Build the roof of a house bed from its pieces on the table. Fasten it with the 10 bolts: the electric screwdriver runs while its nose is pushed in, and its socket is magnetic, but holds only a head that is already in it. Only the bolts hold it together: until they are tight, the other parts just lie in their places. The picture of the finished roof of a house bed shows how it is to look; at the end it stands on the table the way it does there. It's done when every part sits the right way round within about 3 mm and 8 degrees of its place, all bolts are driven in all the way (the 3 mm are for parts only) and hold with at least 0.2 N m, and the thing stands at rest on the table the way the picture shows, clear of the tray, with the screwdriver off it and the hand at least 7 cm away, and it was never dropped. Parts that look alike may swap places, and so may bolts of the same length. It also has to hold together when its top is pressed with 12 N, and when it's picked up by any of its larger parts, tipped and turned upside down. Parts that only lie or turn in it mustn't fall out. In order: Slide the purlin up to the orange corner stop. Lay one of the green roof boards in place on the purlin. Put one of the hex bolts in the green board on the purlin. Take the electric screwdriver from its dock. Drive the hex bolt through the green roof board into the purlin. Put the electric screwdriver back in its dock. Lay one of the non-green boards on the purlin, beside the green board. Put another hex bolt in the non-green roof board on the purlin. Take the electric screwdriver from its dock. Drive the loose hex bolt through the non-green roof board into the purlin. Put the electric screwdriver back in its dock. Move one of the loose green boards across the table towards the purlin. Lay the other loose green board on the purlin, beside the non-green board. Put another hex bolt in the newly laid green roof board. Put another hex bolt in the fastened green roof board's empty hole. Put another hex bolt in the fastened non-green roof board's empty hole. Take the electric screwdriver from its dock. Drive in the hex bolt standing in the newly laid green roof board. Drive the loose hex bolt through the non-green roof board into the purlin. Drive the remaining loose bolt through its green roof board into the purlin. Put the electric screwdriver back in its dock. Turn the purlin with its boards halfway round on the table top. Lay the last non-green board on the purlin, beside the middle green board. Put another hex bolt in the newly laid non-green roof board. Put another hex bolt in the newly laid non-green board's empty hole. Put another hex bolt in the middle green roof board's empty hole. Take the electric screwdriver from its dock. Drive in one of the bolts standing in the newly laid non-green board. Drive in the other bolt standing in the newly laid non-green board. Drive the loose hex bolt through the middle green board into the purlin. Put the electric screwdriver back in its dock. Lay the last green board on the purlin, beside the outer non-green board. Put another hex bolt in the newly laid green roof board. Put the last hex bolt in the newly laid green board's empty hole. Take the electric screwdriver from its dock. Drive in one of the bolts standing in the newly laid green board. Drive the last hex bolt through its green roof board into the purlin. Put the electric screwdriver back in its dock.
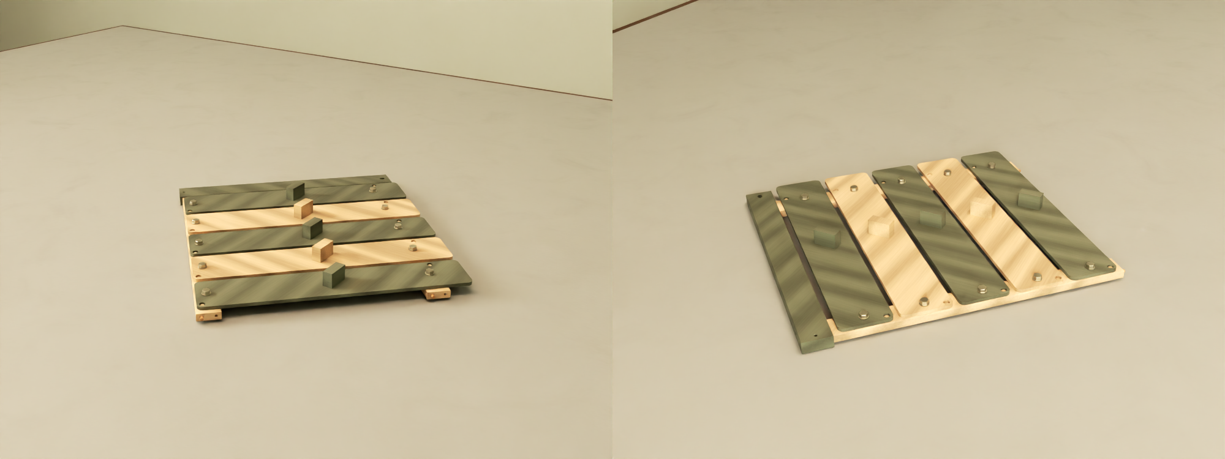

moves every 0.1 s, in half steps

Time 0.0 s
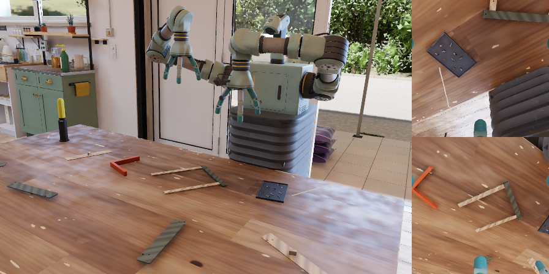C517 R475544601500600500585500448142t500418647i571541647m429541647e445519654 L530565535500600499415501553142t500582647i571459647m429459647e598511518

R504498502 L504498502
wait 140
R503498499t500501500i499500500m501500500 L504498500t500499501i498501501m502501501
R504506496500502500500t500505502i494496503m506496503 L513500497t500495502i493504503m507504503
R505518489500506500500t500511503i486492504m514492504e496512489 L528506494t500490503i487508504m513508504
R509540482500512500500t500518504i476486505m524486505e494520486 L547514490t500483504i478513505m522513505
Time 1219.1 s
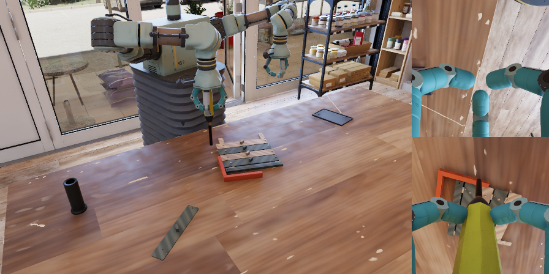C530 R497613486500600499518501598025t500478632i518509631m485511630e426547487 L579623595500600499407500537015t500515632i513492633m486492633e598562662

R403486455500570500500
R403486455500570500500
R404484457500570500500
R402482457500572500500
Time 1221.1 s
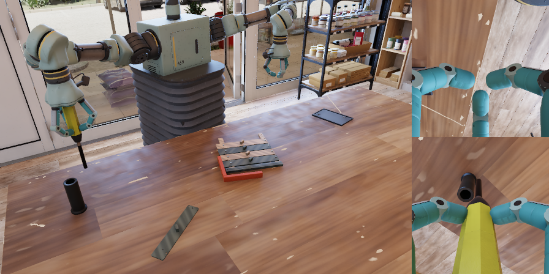C530 R405602443502600501560500420025t500478632i518509631m485511630e372563502 L579623594500600499407501537015t500515632i513492633m486492633e598562662

R448488477500538502500
R467490487498522502500
R486492495498510502500
hold
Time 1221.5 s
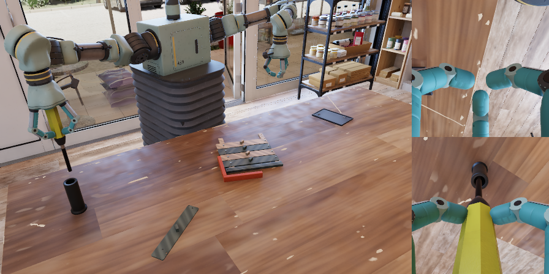C530 R398601439501600501544500410025t500478632i518509631m485511630e373562502 L579623594500600499407501537015t500515632i513492633m486492633e598562662

hold
R500494504500500500500
hold
hold
hold
hold
hold
hold
hold
hold
Rm509492492
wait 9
R500500502
R498504498
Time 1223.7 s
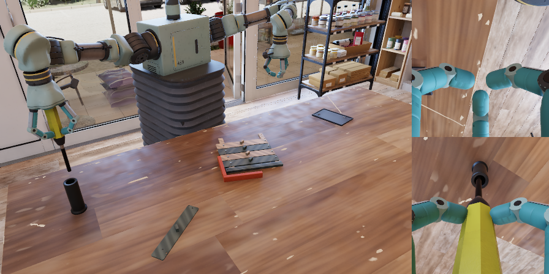C530 R398602439501600501544500410025t500478632i518509631m485511630e373562502 L579623594500600499407501537015t500515632i513492633m486492633e598562662

R495514494
R495522492500500498500t500509495
R495530494
R496534496
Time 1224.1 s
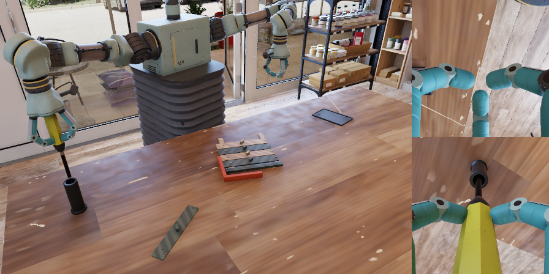C530 R397605437502600501544500410025t500478632i518509631m485511630e373564501 L579623594500600499407501537015t500515632i513492633m486492633e598562662

R498532500
R500532502
R500534504
R500540504
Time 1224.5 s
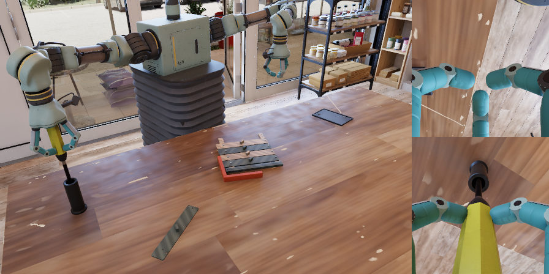C530 R396614437502600501544500410025t500478632i518509631m485511630e372567502 L579623594500600499407501537015t500515632i513492633m486492633e598562662

R500544504
R502546504
R500544504
R500540504
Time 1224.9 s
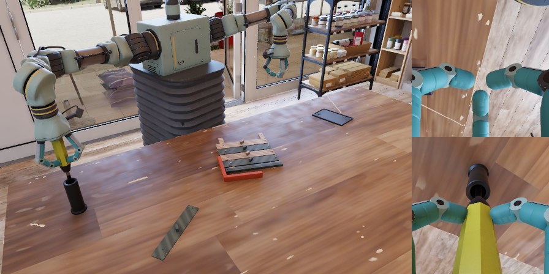C530 R397624437502600501544500410025t500478632i518509631m485511630e371571502 L579623594500600499407501537015t500515632i513492633m486492633e598562662

R500528504
R500518504
R500506504
hold
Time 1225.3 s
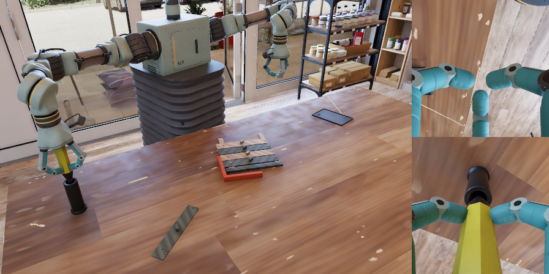C530 R397629437502600501544500410025t500478632i518509631m485511630e370573502 L579623594500600499407501537015t500515632i513492633m486492633e598562662

hold
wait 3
R500496504
R500500502
R500504502
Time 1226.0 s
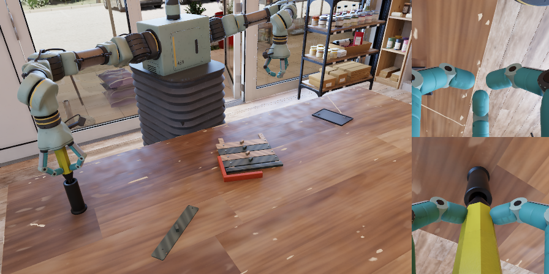C530 R397629437502600501544500410025t500478632i518509631m485511630e370573502 L579623594500600499407501537015t500515632i513492633m486492633e598562662

R500504502
R498504504
R498504504
R498504504
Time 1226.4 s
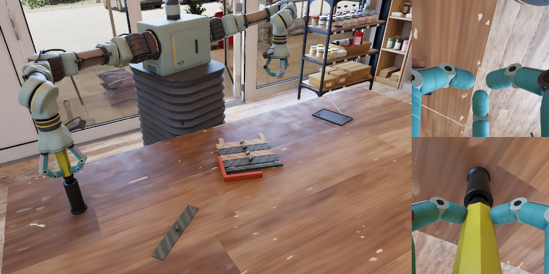C530 R396631437502600501544500410025t500478632i518509631m485511630e370573502 L579623594500600499407501537015t500515632i513492633m486492633e598562662

R500504504
R500504504
R500506504
R500506504
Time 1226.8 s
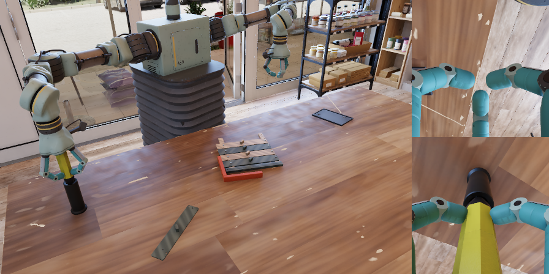C530 R396633437502600501544500410025t500478632i518509631m485511630e370574502 L579623594500600499407501537015t500515632i513492633m486492633e598562662

R500504504
R500504504
R500504504i491492493
R500494504
hold
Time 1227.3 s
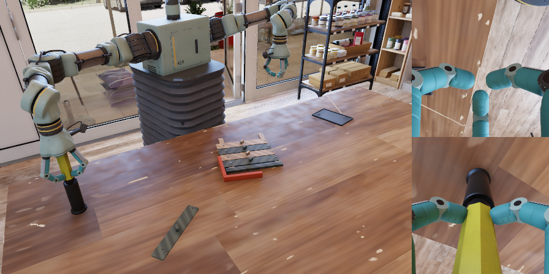C530 R396634437502600501544500410025t500478632i518509631m485511630e370574502 L579623595500600499407501537015t500515632i513492633m486492633e598562662

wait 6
R500496504t500507496i493494494m507494494
Rt500502499i497498498m502498498
Rt500499500i501500500m499500500
Rt500498500i502501500m498501500
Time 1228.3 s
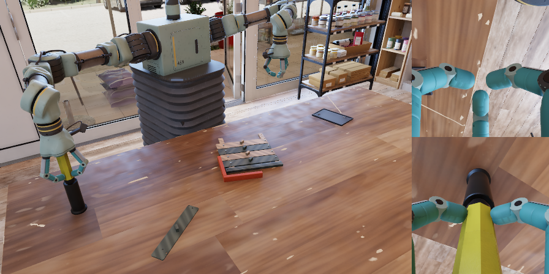C530 R396634437502600501544500410027t500476633i518510631m484512631e370574502 L579623595500600499407501537015t500515632i513492633m486492633e598562662

R500496504t500497500i503501500m497502500
Rt500496500i504502500m496502500
Rt500491502i510506505m489506505
Rt500489507i514509510m486507510
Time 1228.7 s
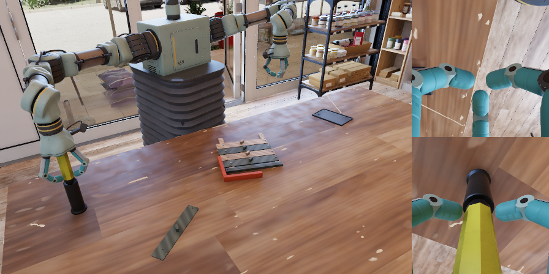C530 R397634437502600501544500410042t500469634i525514634m477516633e370574502 L579623594500600499407501537015t500515632i513492633m486492633e598562662

Rt500490508m487506510
Rt500494506m492503506
Rt500496504i502502502
Rt500498502i501501501m498500501
